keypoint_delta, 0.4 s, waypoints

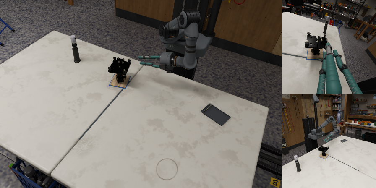R 44 915 1213, -87 27 41, 2 -81 59, 30. Base. Camera 1098, 3 71 71, 100 -4 0

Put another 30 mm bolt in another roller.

R554484474536543515496543473 B500501500
